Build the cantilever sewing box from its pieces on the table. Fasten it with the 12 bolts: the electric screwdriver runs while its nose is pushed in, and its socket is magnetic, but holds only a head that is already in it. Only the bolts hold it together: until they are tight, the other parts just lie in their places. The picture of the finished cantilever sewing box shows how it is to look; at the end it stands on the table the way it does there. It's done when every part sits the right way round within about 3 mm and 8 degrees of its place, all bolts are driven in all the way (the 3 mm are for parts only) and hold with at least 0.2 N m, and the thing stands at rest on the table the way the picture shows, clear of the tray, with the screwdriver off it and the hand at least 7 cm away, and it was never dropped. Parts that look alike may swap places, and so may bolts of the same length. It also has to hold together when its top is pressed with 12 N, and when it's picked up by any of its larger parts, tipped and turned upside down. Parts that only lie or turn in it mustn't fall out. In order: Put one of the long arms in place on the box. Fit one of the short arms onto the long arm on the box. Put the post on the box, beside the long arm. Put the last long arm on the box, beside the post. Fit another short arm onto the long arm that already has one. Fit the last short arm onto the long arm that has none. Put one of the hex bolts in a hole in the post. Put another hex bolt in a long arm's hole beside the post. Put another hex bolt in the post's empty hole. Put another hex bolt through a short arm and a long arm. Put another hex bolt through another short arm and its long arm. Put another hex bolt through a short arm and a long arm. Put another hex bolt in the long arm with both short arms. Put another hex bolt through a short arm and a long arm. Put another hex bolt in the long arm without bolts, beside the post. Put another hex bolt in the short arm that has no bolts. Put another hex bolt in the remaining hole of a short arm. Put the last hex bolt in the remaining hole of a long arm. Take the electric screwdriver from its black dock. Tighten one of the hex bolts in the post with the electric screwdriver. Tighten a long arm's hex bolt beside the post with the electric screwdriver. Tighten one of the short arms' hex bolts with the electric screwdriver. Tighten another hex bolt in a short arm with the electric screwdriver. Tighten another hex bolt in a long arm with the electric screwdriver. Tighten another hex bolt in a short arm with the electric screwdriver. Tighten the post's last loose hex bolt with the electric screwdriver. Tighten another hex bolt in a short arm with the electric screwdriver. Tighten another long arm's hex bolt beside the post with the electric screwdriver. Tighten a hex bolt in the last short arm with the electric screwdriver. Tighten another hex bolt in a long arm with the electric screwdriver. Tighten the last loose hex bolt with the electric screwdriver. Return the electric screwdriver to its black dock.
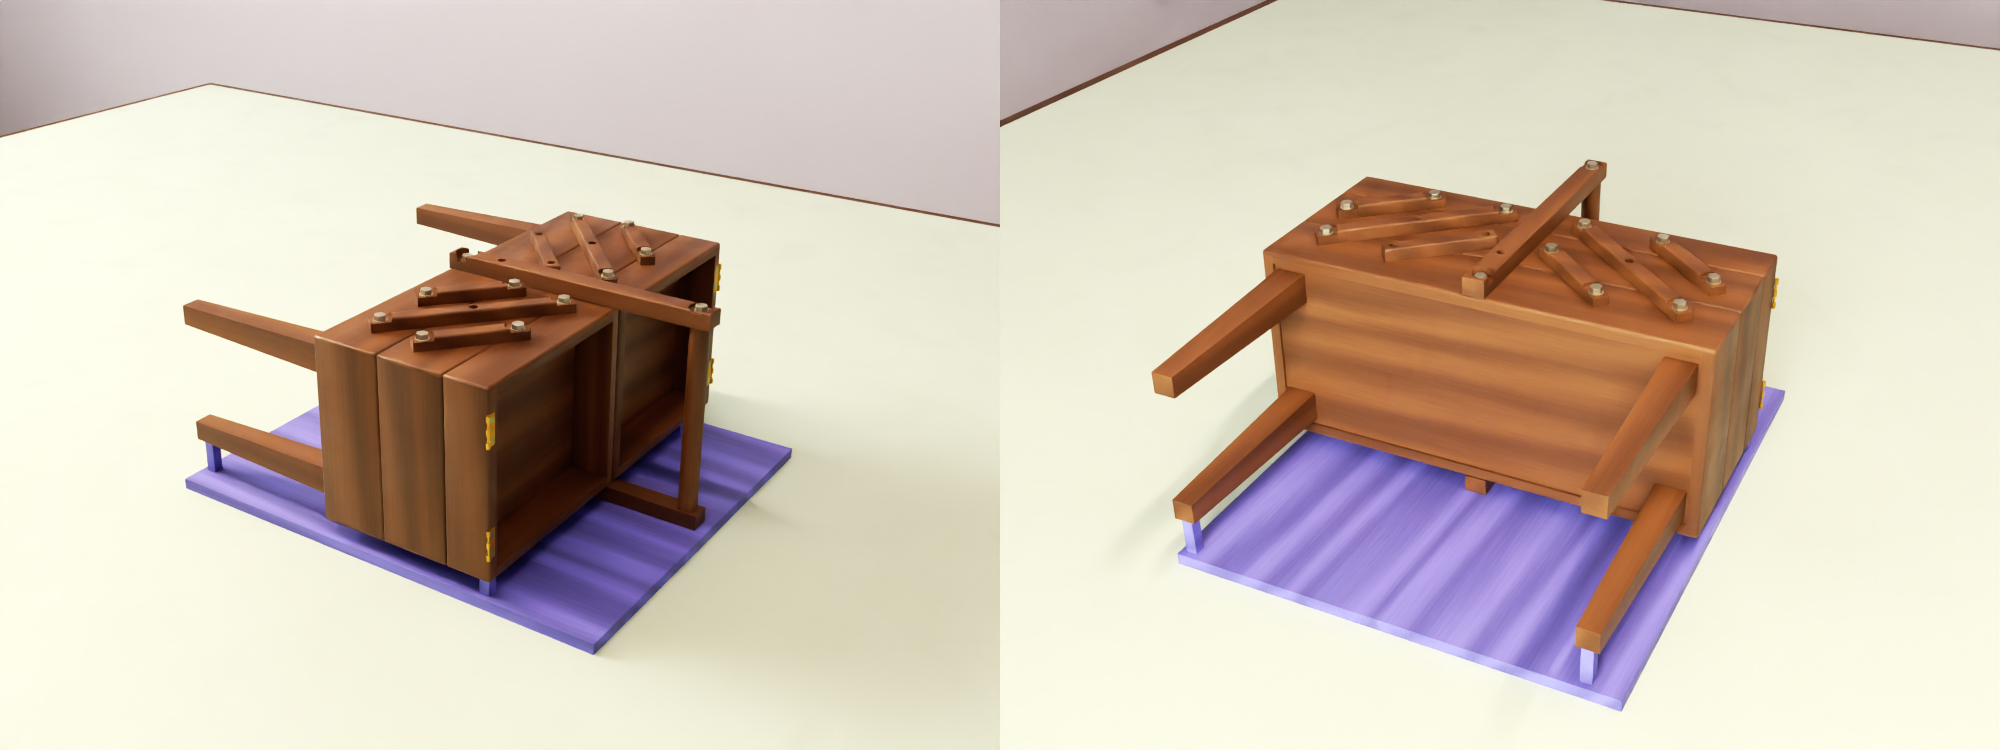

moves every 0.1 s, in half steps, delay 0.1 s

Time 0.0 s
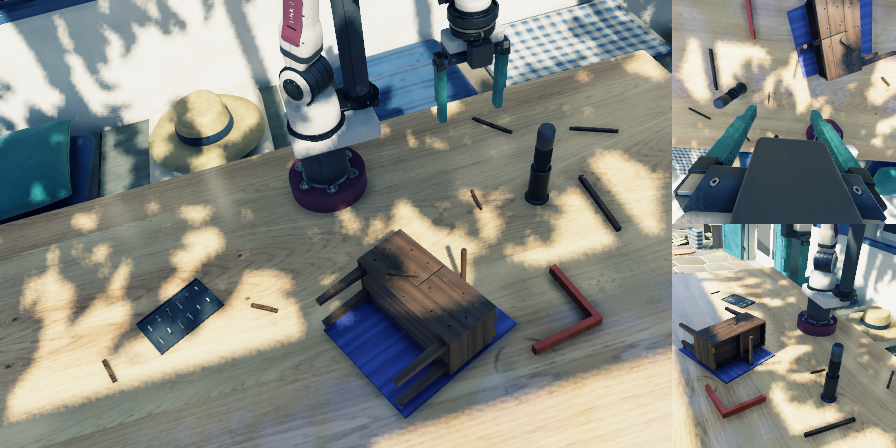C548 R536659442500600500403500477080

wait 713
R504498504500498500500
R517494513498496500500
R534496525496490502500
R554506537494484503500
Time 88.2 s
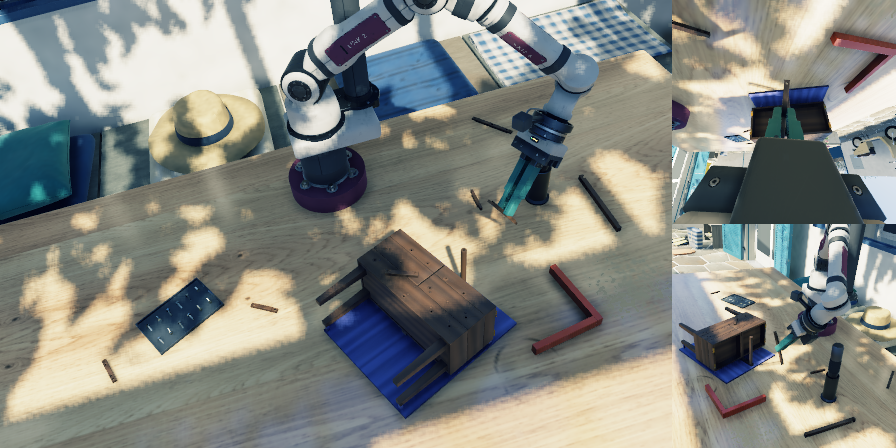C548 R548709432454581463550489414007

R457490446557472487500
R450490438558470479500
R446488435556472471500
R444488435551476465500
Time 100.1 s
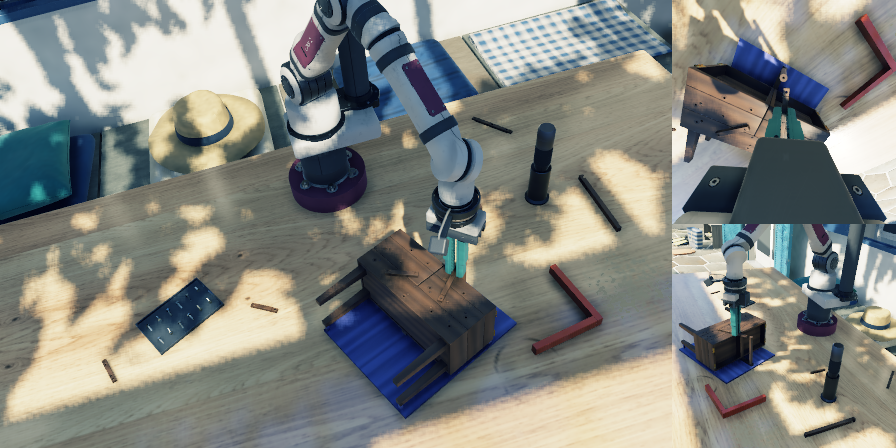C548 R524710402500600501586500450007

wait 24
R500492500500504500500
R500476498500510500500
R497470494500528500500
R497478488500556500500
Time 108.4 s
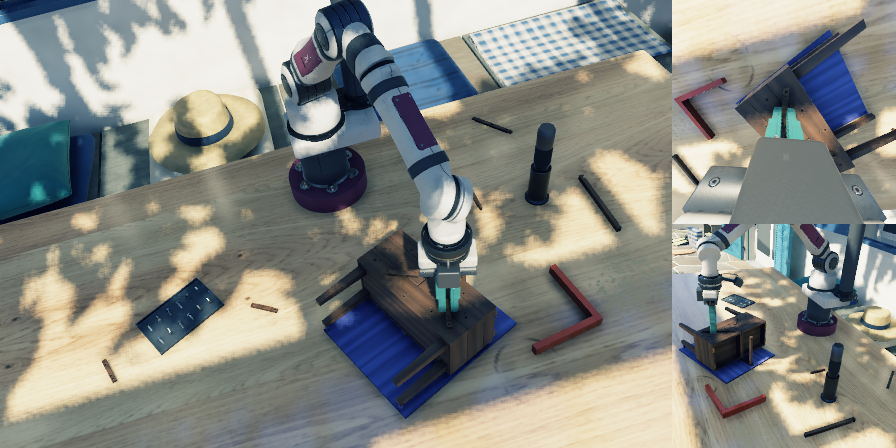C548 R520710384500600499400500507007

R500502500
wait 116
R500502500500500500514
R500502500500500500509
hold
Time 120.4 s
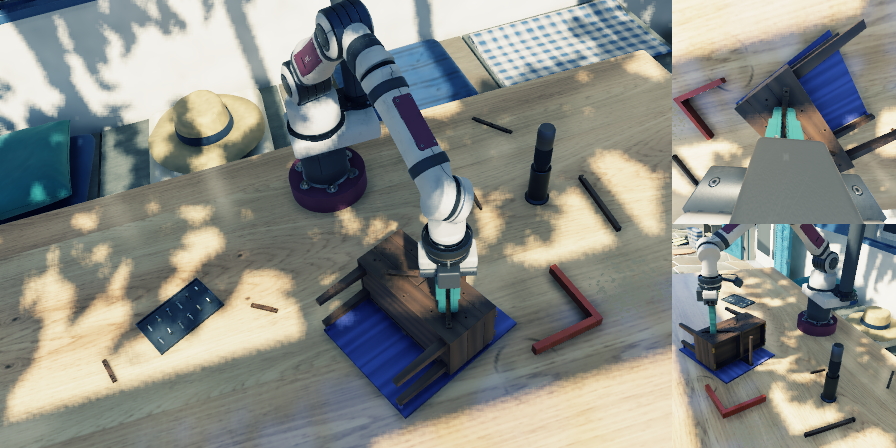C548 R520710384500600499400500507011

hold
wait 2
R500498500
R496482498
R490466495500500498510
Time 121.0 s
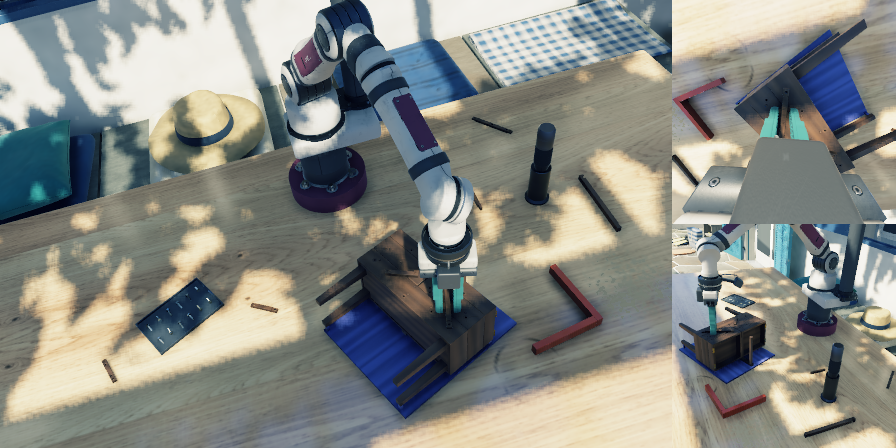C548 R520710384500600499400500507016

R464470481496496496500
R433486466491492495500
R412502458491490493500
R404510458489490491500
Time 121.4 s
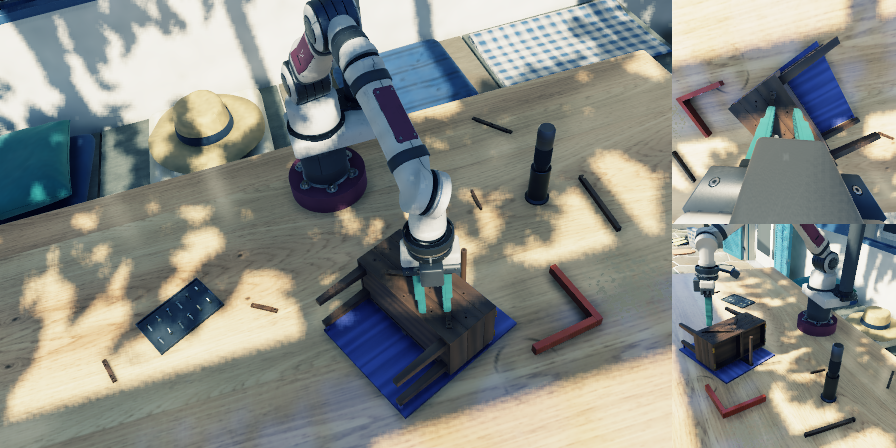C548 R513705380503600496400503504026

R400516463487492493500
R399518467488492495500
R397520473488490495500
R398518477488490495500
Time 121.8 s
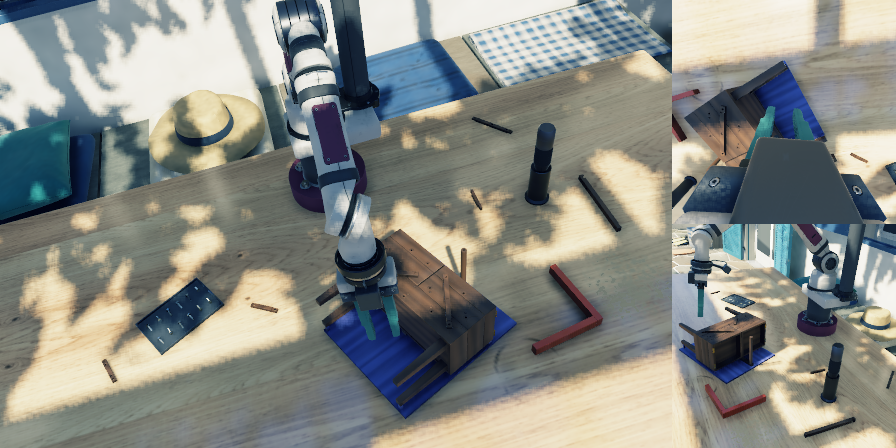C548 R492708372510599489401510497026

R396518481488492495500
R396518483488492497500
R396520485486492497500
R396520485486492497500
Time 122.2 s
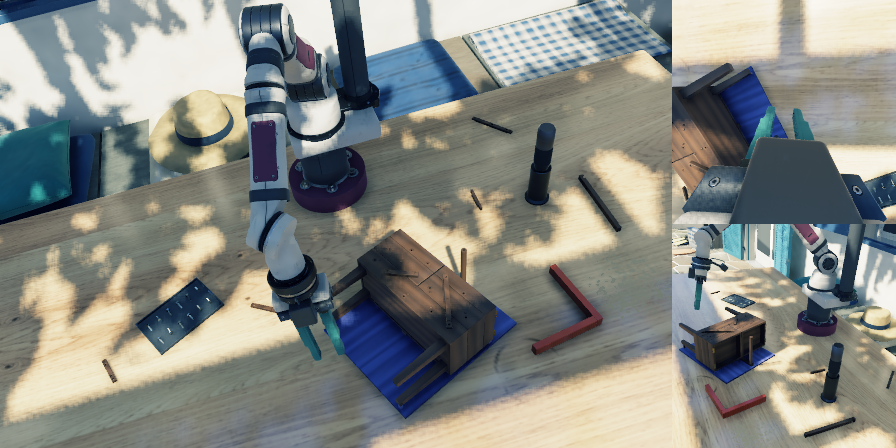C548 R467712367517596480402514488026

R392518488488492499500
R393516492488492501500
R393516495486492501500
R393520497486492499500
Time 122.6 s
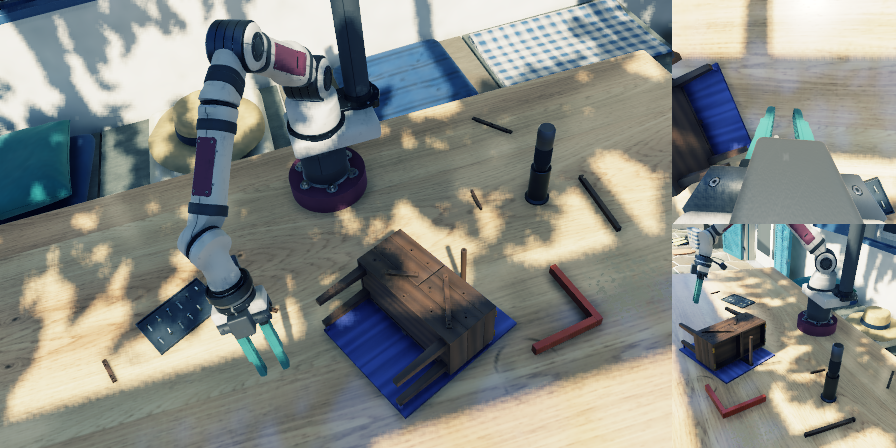C548 R448715365520594473403515481026

R396522501488492499500
R396522505488492501500
R392520510486492503500
R393518512486492503500
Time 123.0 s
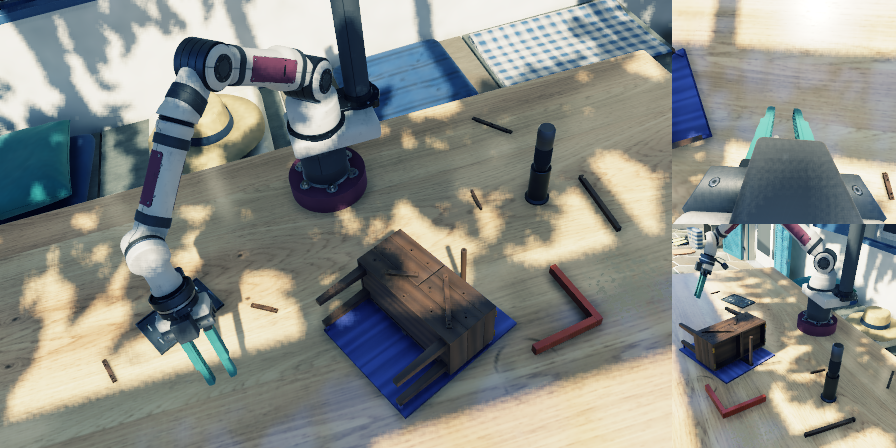C548 R425719365523591465405514473026

R391520516486492503500
R391522518488492503500
R393522522488492503500
R400522527486492503500
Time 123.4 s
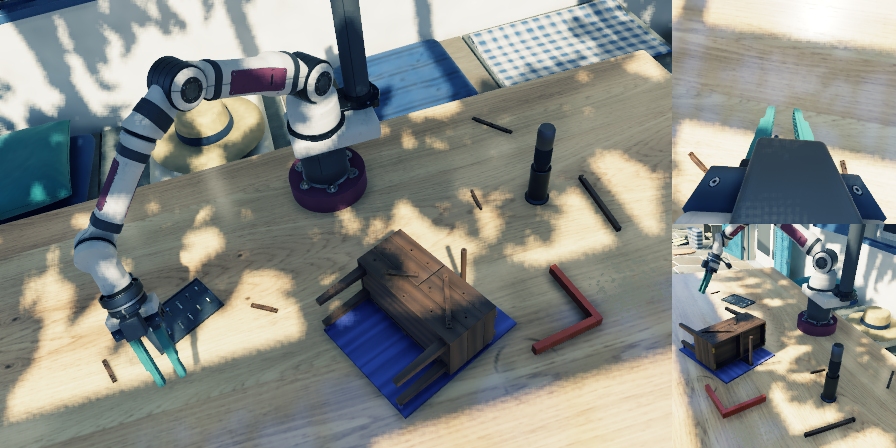C548 R402723368525587458407510466026

R402524531486492503500
R403524533488494505500
R405526535488494505500
R412530532490494505500
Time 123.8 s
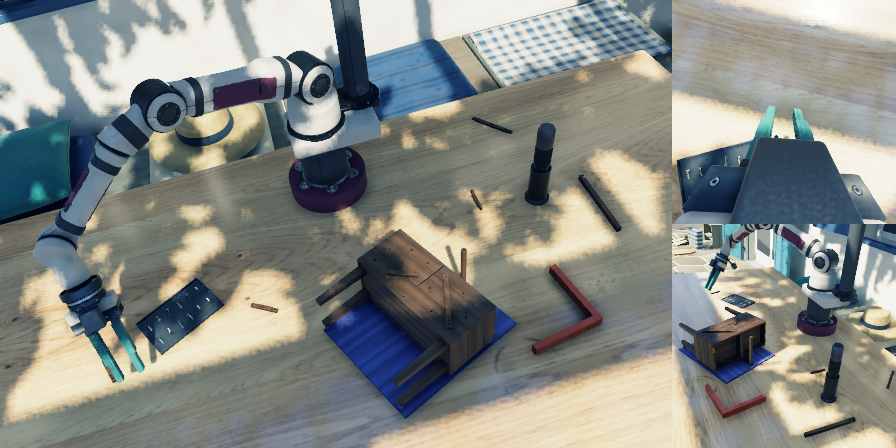C548 R381728375526584452409505459026

R442536521494496505500
R471536509496498502500
R488530503
R496520500
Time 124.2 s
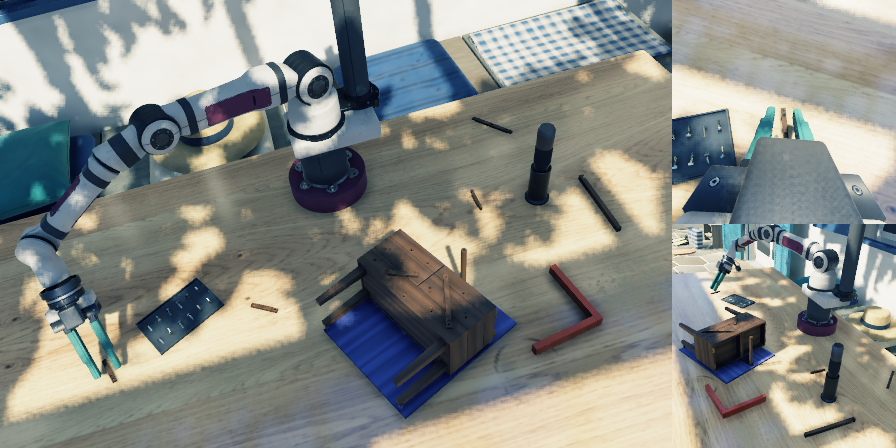C548 R368735379527582449410502456026

R500510498
hold
hold
hold
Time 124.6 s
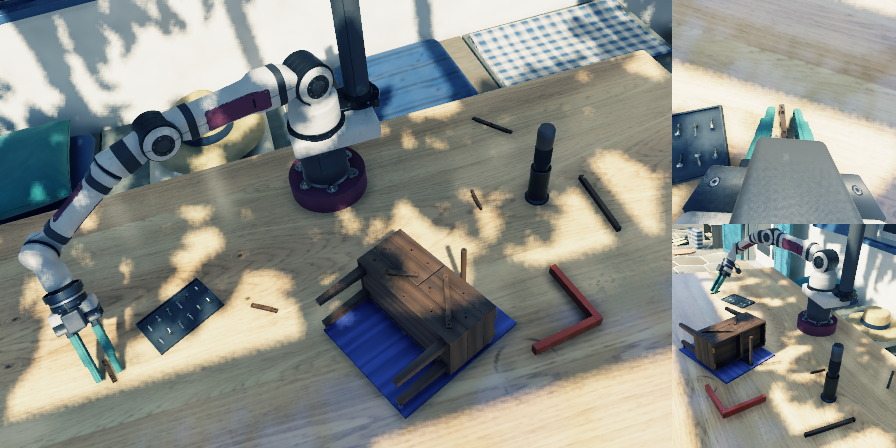C548 R367737379526581448410501456026

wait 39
R500502500
R502502500500500500474
hold
hold
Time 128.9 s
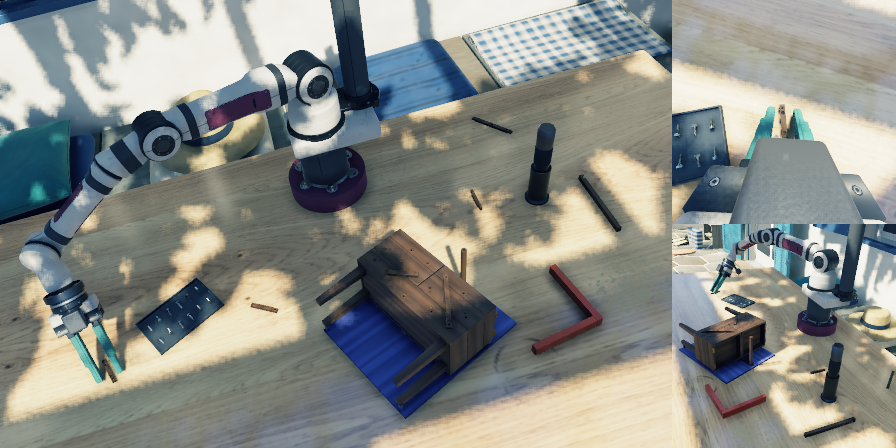C548 R368738379526581448410501456023

hold
hold
hold
hold
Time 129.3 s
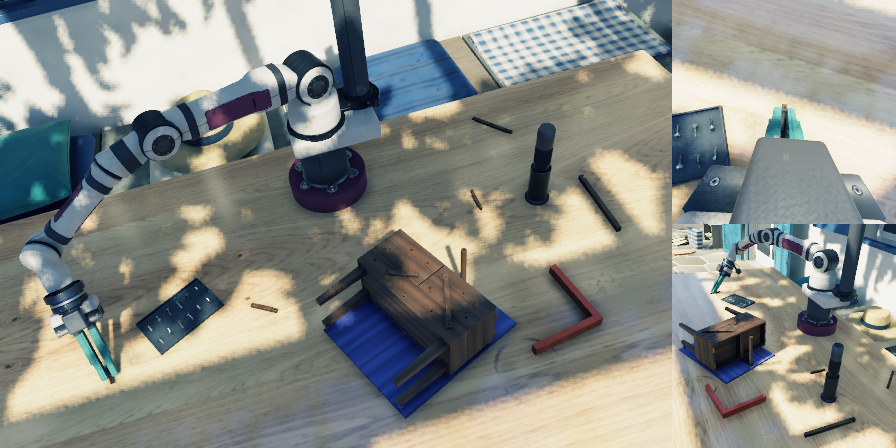C548 R368738379526581448410501456007

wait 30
R504492500500502500500
R510474499502504500500
R527464490508510497500
R556466479517518492500
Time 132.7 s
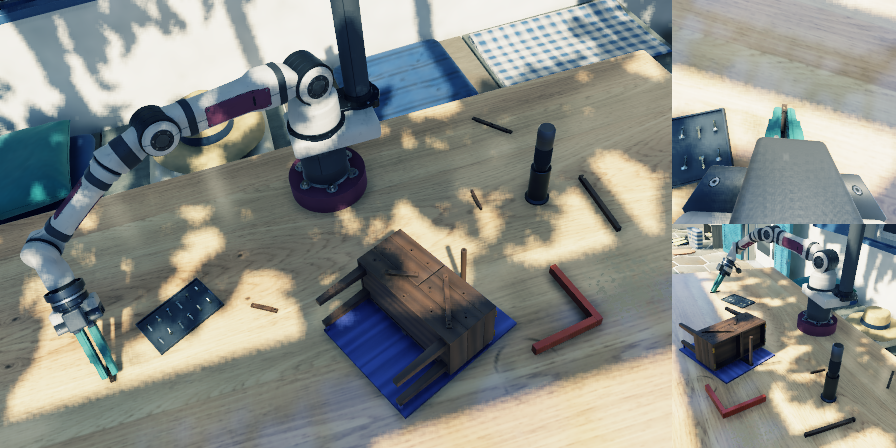C548 R368735379525582448409501458007

R580470471521524490500
R592472470523526492500
R598474469523526492500
R600476471522524494500
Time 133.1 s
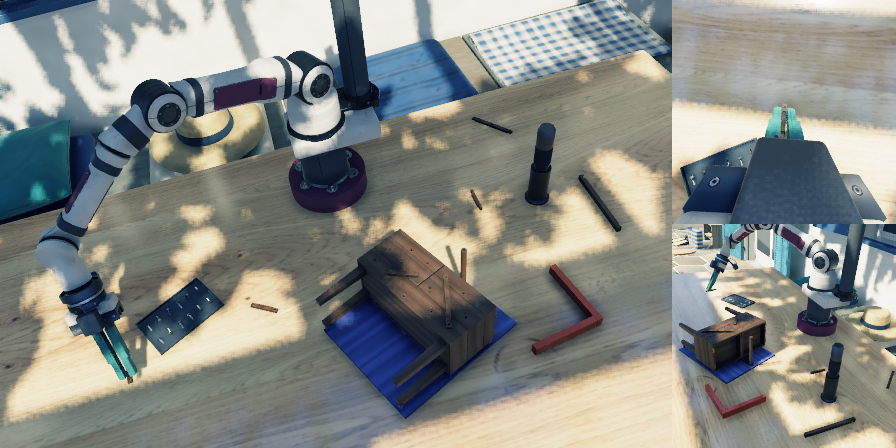C548 R384729374521587456404510474007

R602478473518522498500
R602478477516520501500
R603480479516518503500
R603480481514516503500
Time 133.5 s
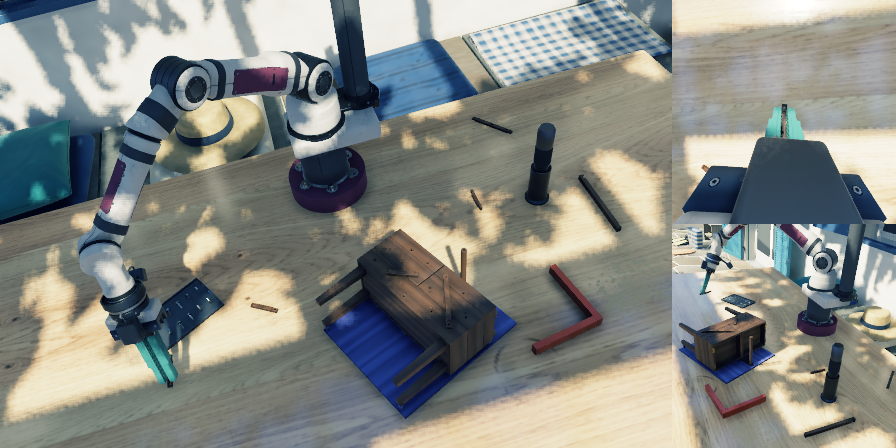C548 R405724368515592465401513493007

R605478483510512505500
R605480487509510507500
R604482491509510509500
R602482497507508509500
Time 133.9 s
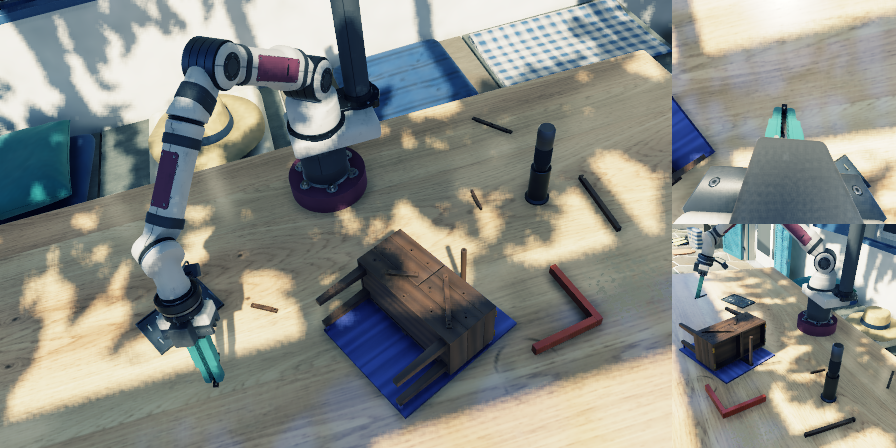C548 R430719364505596473400507505007

R600480501505506510500
R603480505505506510500
R603482507503506510500
R603484509501506510500
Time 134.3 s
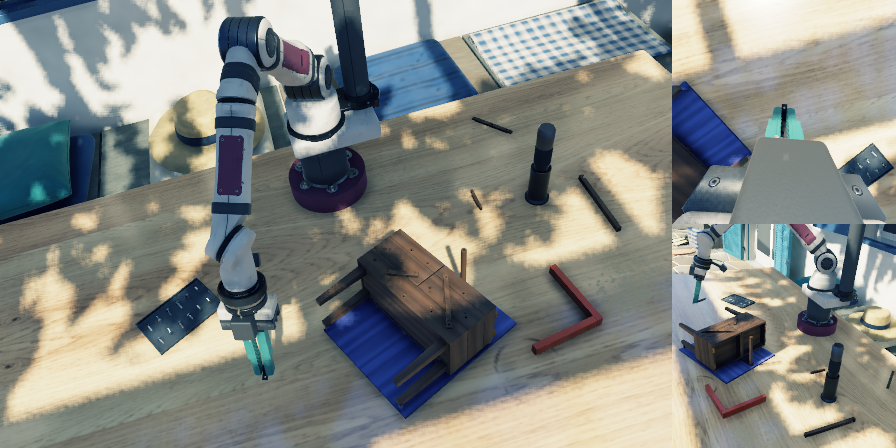C548 R449715365497597476401499510007

R604484513501506510500
R606482515499508510500
R606482517497510510500
R602480521495512509500
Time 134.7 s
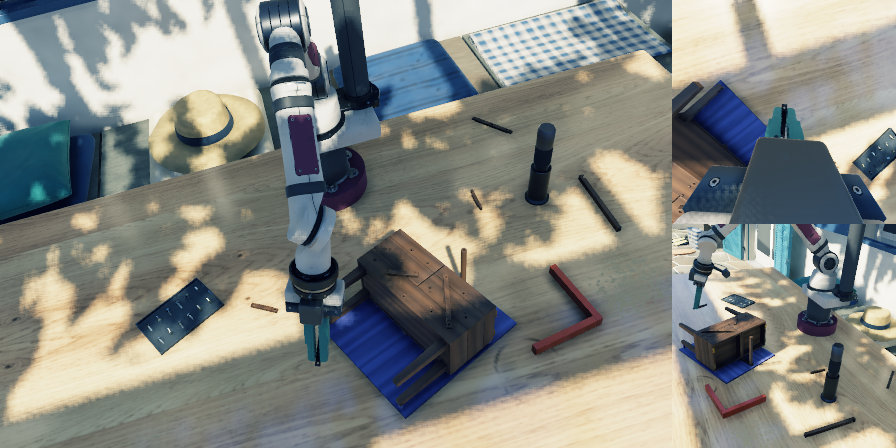C548 R471712367487596476402490516007

R601482525491516507500
R599486529489518507500
R599488533486520505500
R599488533484522503500
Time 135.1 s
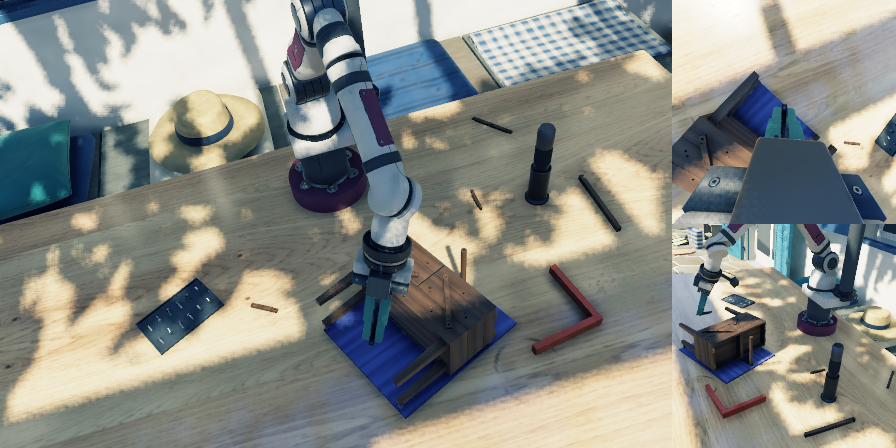C548 R492708372477593471405485527007

R596488536482524500500
R594488538480526498500
R592492538478526496500
R588496536476526496500
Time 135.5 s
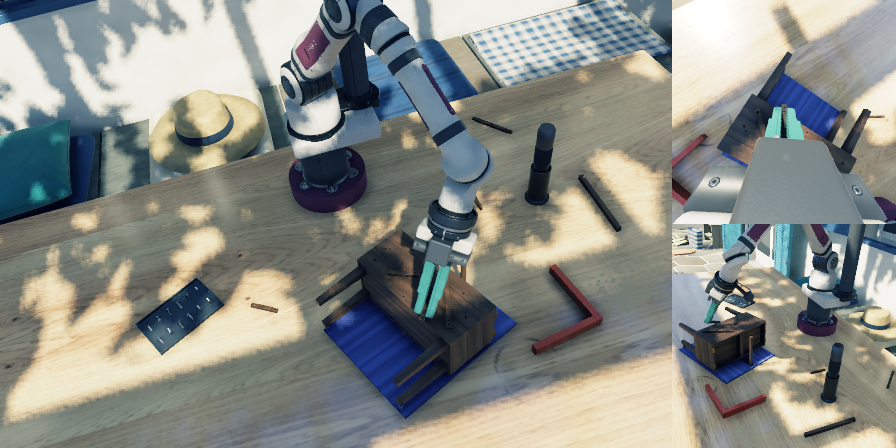C548 R513705380469588463412488546007

R571504530480522496500
R548516518488514495500
R529520507494506497500
R512518501
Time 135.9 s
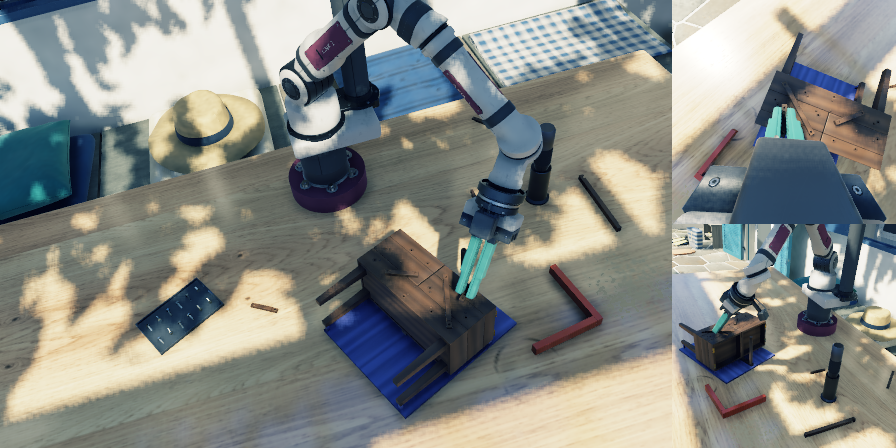C548 R529706386465582455420499560007

R502514500
hold
hold
hold
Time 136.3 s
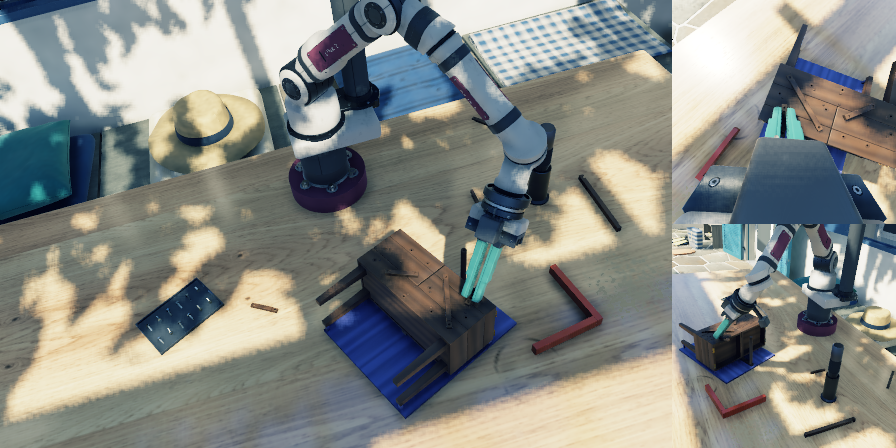C548 R530708386465582455420499560007

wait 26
R500502500
R500502500500500500514
R500502500500500500509
hold
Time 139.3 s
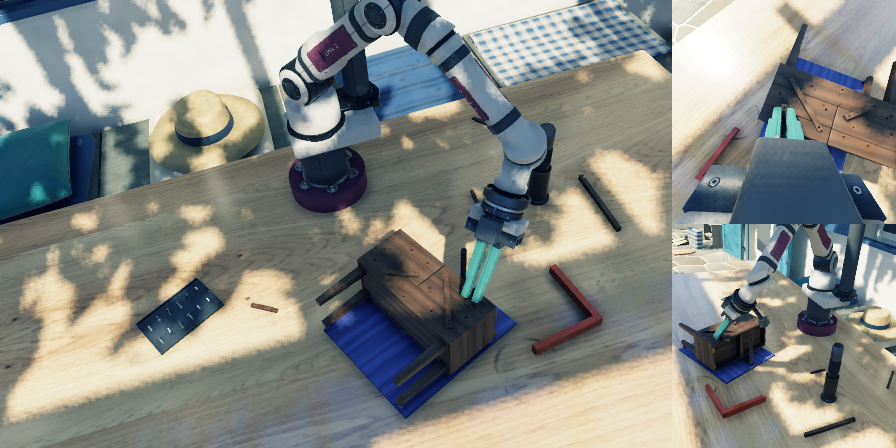C548 R529709386465582455420499560007

hold
R500498500
R502482502496500502500
R502466504493500507500
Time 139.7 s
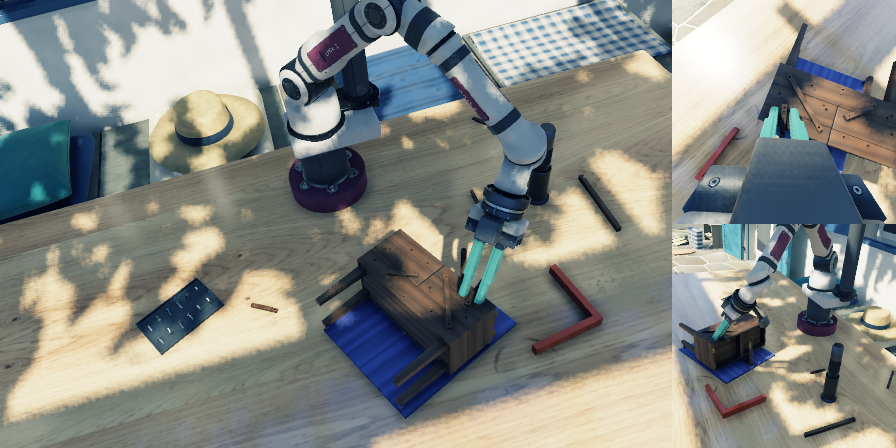C548 R529708386465582455420499560016

R505472508477500516500
R509484511462500527500
R511492513451500537500
R511494513447500539500
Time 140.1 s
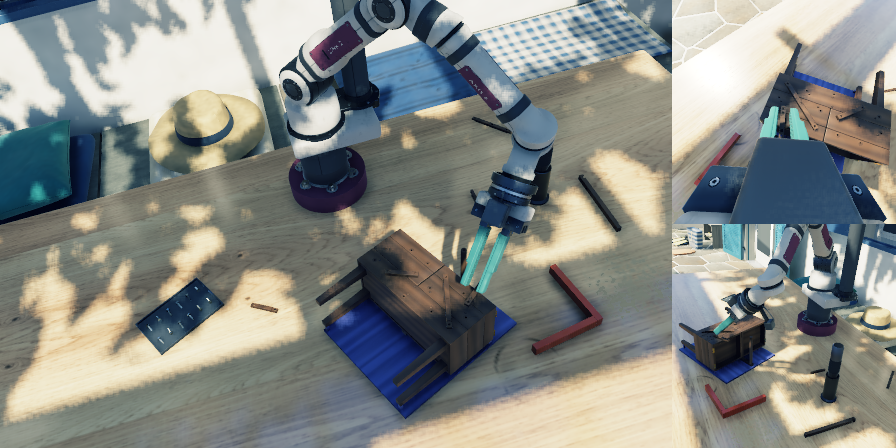C548 R530703388456570443420500560016

R513498515445500539500
R514500517445500539500
R512506517449498539500
R509512515453498534500
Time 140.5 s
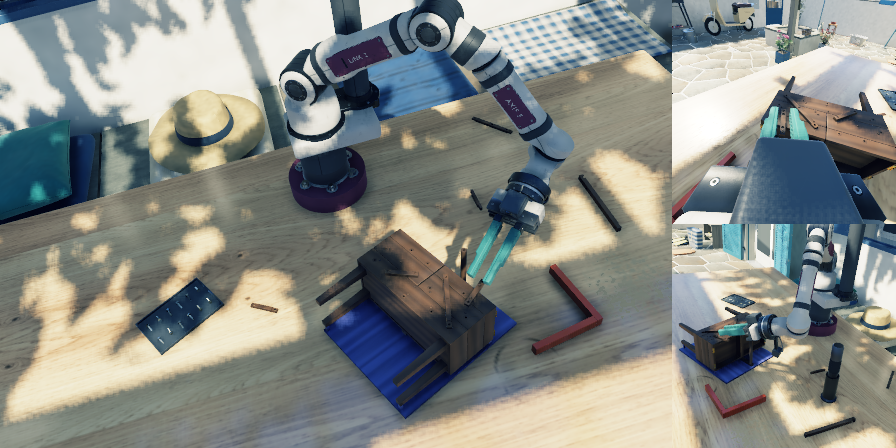C548 R533702391442528423420501560016

R507524511468500523500
R503534506487500511500
R500530502
R500520500
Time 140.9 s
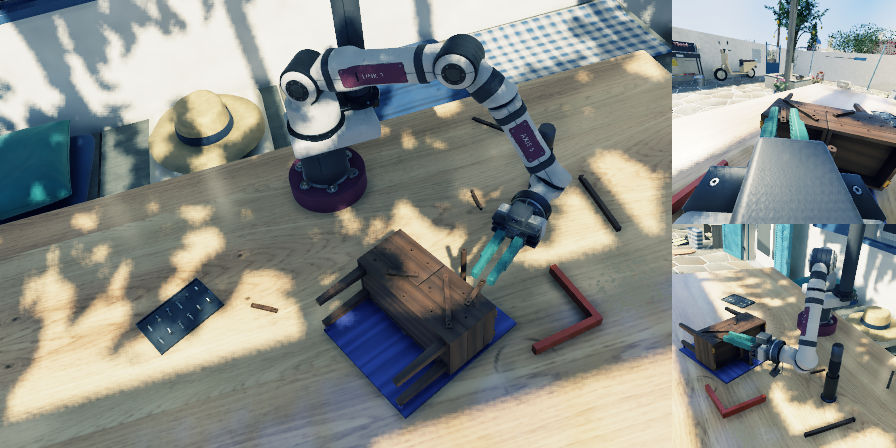C548 R535707393440499420420501560016

R500510500500500500500
hold
hold
hold
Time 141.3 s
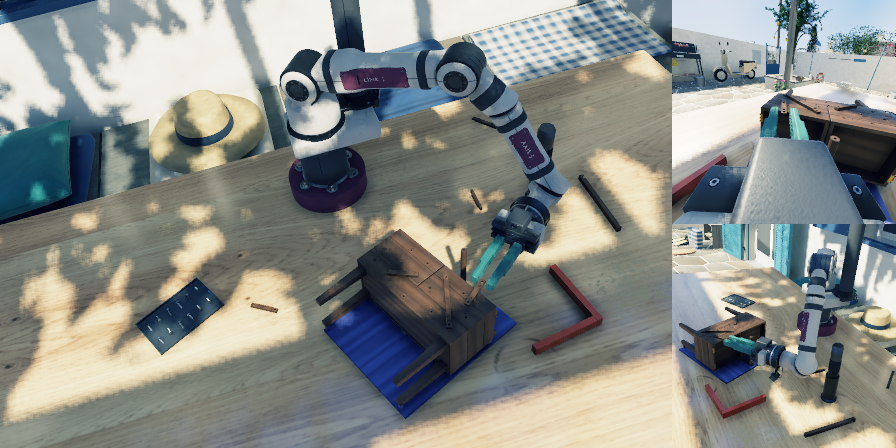C548 R535709393440499420420501560016

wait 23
R498502498
R498502498500498500484
hold
hold
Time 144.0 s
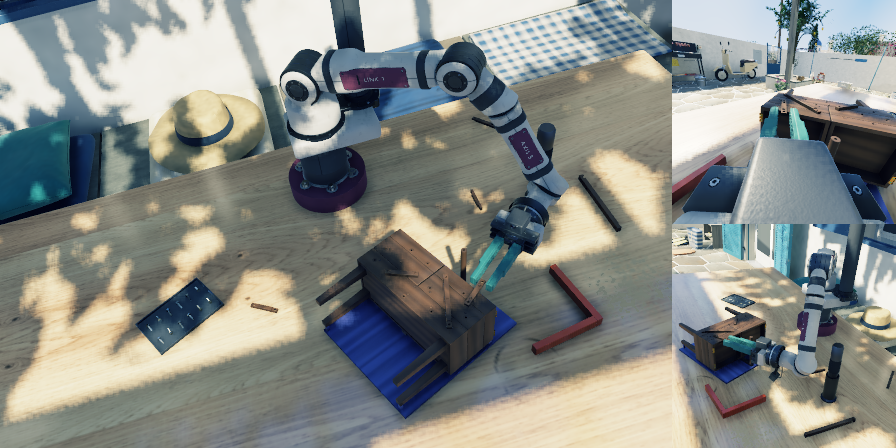C548 R534710393441499419419501559016

hold
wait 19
R500494500502500504500
R500486500509500513500
R500484500521500528500
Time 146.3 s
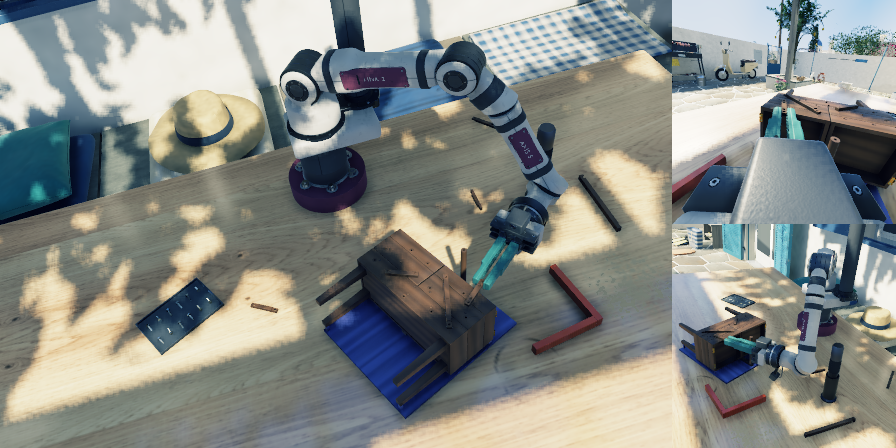C548 R534709393441499419419500559007

R500488498534502545500
R500494498543502558500
R500498500548500566500
R502498500550500568500
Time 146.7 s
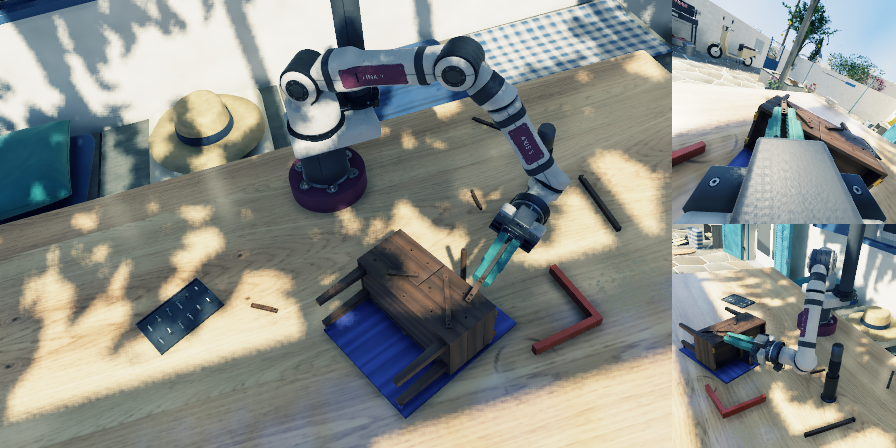C548 R534707393440500420426462555007

R500498500550500570500
R500498500550500570500
R500498500550500570500
R500500500550502568500
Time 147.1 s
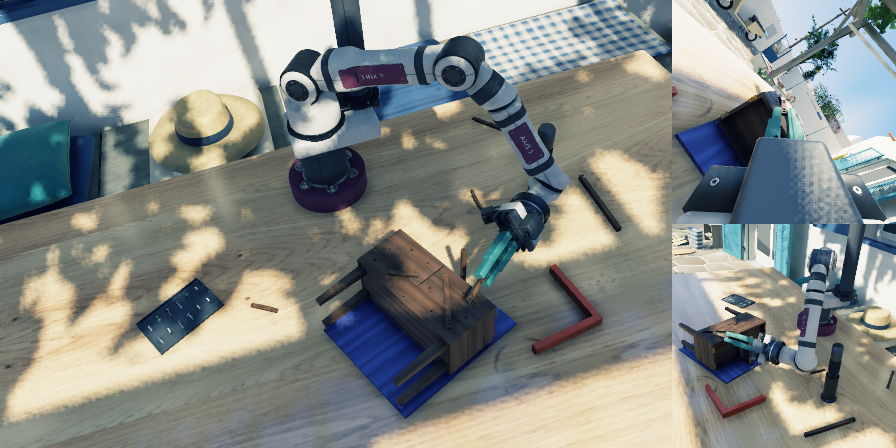C548 R534707393441500419458414531007

R500500500552502570500
R500498500552500570500
R500498500550500570500
R500500500550500570500
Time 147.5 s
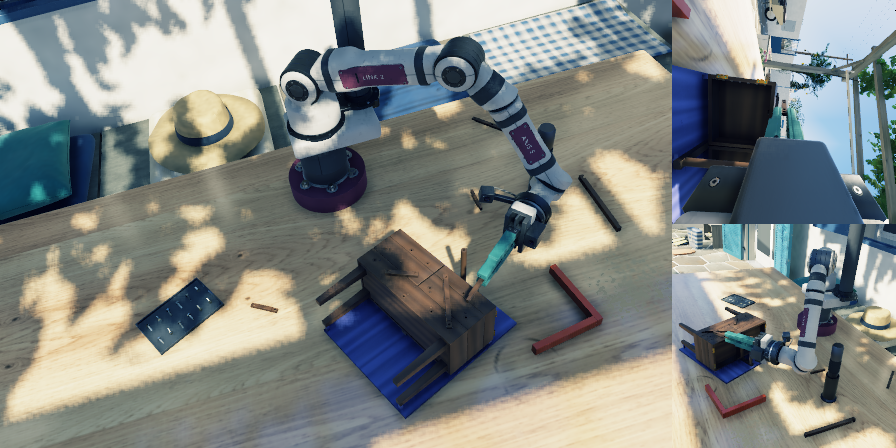C548 R534707394440500420507400494007

R500500500550500570500
R500500500552500568500
R500500500552500568500
R498502500550500570500
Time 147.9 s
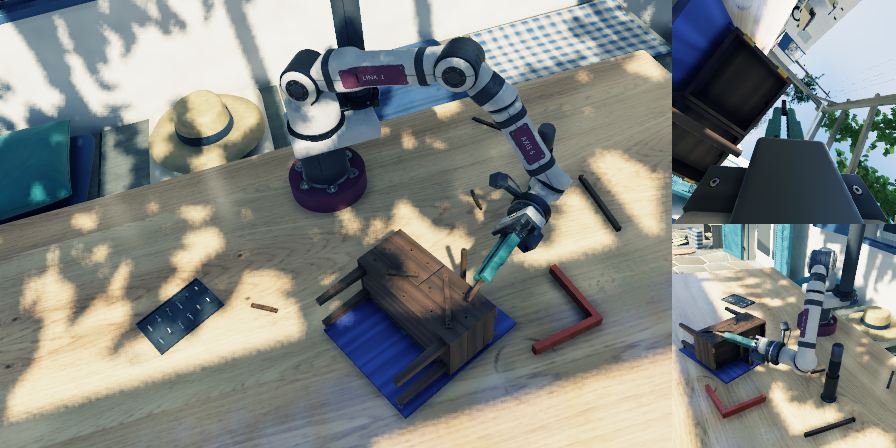C548 R533707394440500420554426460007

R500502500550500570500
R500504500546500560500
R500506500537500549500
R500508500523500532500
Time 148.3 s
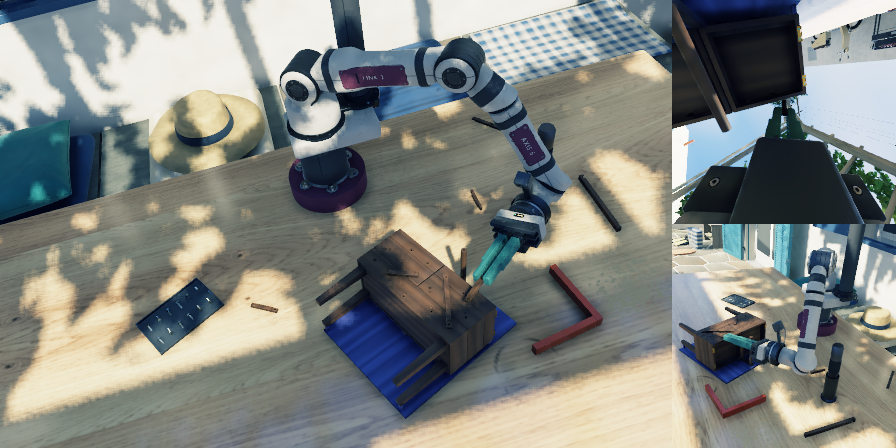C548 R533707394440500420578478441007

R502512500514500517500
R502514500507500507500
R500508500
hold
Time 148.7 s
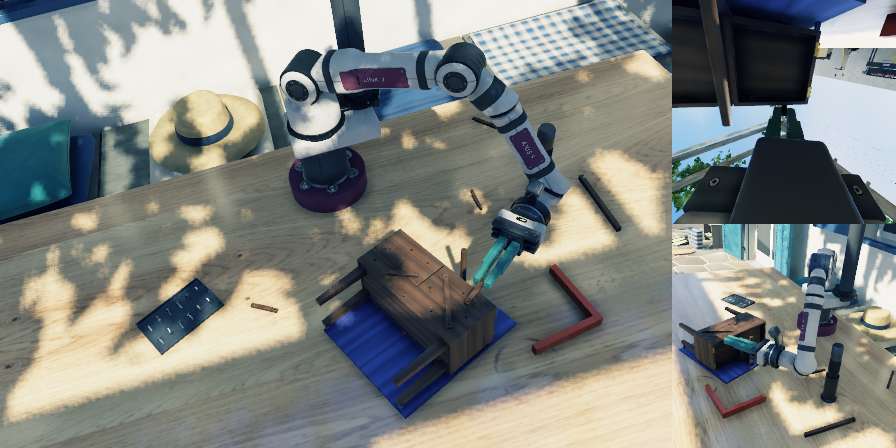C548 R533709394440500420580498440007

hold
hold
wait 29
R500502500500500500514
R500502500500500500509
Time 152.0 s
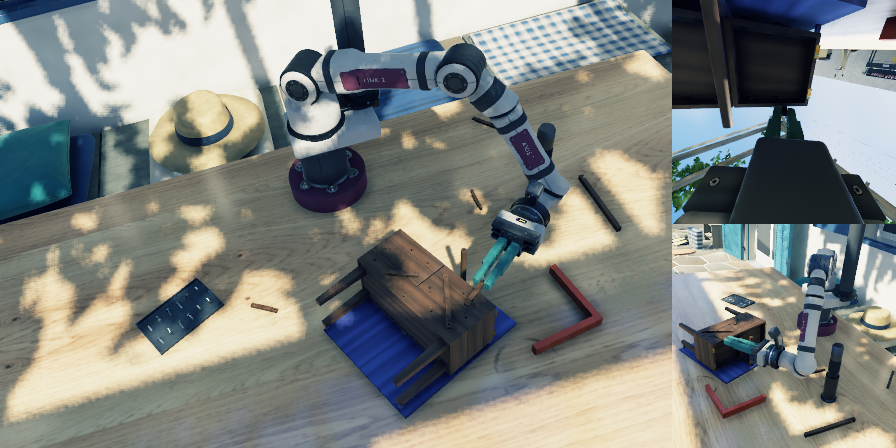C548 R533709394440500420580498440007

hold
hold
R500498500
R500482500
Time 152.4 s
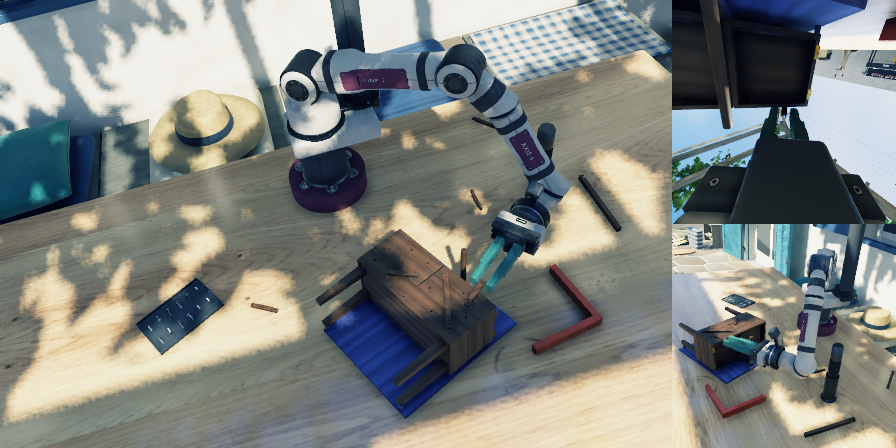C548 R533709394440500420580498440016

R500466500502500500500
R498464496515500489500
R495472492530500477500
R493484491541502468500
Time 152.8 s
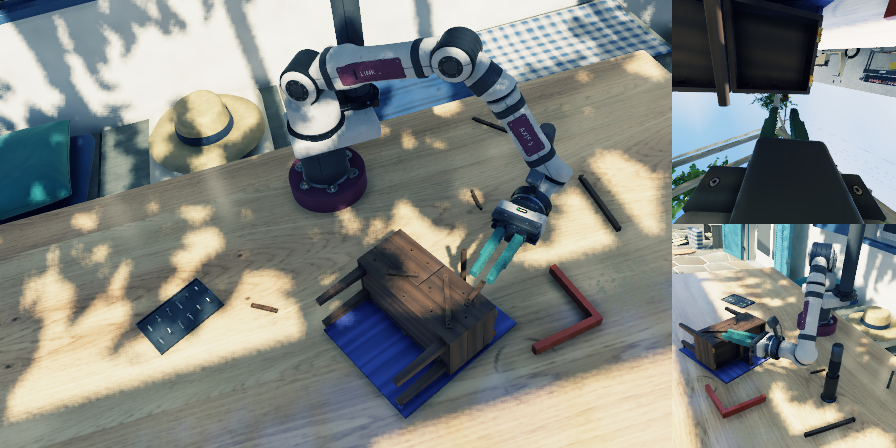C548 R533703393440509420580498440016

R493494493547502464500
R493498491549500463500
R493500491549500463500
R491502491551500461500
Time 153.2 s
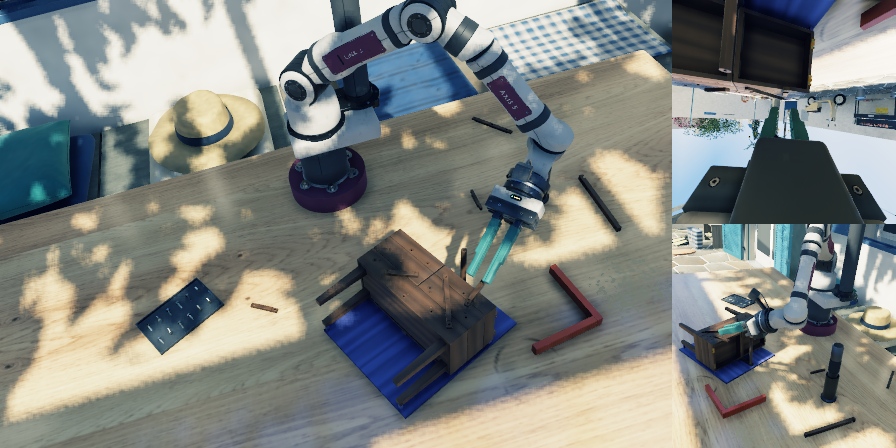C548 R531702391448550431579499439016

R493502491551500461500
R493504491549500463500
R493506491549500463500
R493508491545502464500
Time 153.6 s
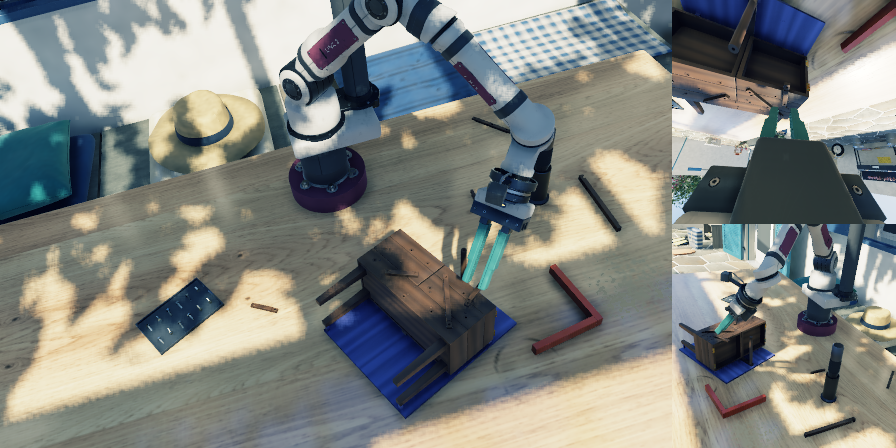C548 R529703389469586460579500439016

R495512492539502468500
R497518494528500477500
R498524498515498489500
R498524500506500495500
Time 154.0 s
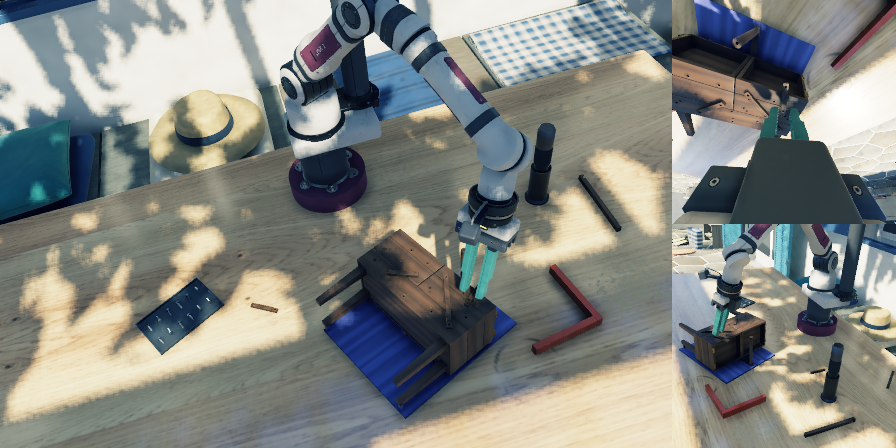C548 R528706388484596479579500438016

R498520500
R498512500
hold
R500500502
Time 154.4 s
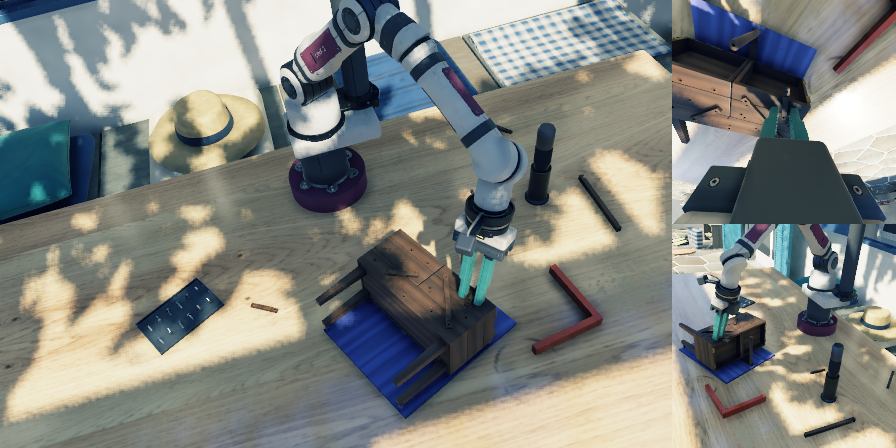C548 R528709388485597480579500438016

hold
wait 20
R500500500500500500484
hold
hold
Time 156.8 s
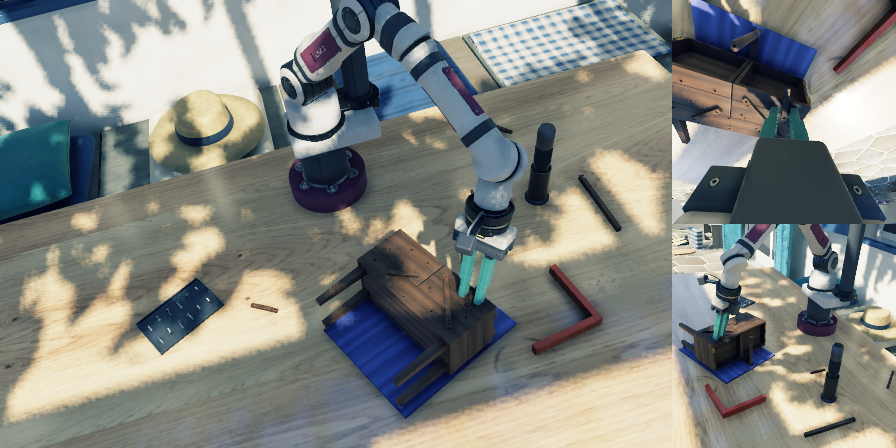C548 R528709388485597480579500438016

hold
hold
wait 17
R500488498500494500500
R497474494500488500500
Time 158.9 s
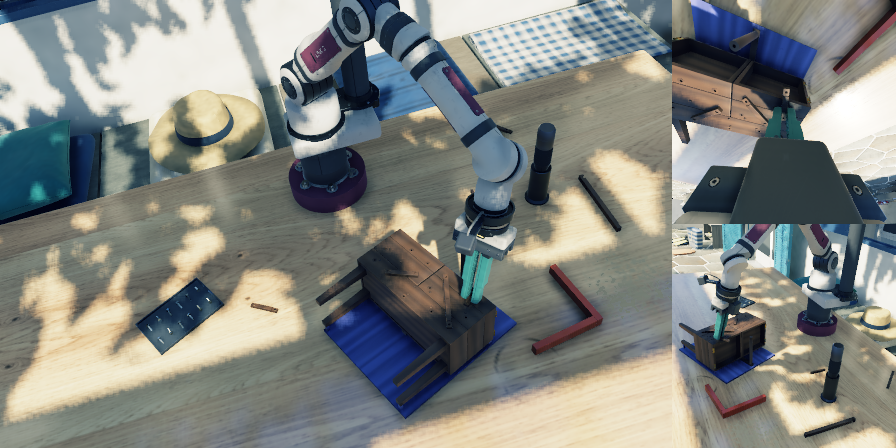C548 R528708388485597480580500440007

R493476489500468500500
R490488483502446500500
R490496479502438500500
R488500481500440500500
